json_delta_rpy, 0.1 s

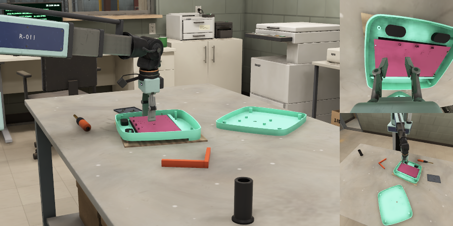R 648 265 82, 2 12 -99, 2 99 12, 44. Base. Camera 56 -1239 473, 40 89 -23, 91 -41 -1

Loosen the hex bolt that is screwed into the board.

{"arm": {"position": {"x": 1.3, "y": 14.4, "z": -0.3}, "rotation": {"roll": -0.6, "pitch": -0.3, "yaw": 5.6}, "grip": 0.40}}
